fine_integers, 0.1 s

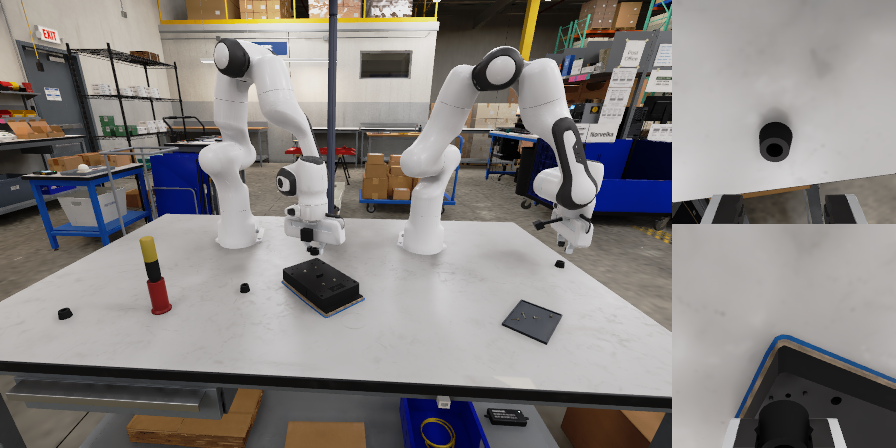R 284 -27 80, 1 1 -100, 39 92 1, 25. L 181 801 73, 0 0 -100, -98 18 0, 44. Camera 1169 94 487, -94 -6 -34, -6 100 1
28353,-2655,8050,6299,30699,174,2526,18099,80114,7283,20138,-24093,75,4357

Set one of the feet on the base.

28523,-2586,7650,6364,30685,174,30,18097,80118,7288,20141,-24091,75,4357
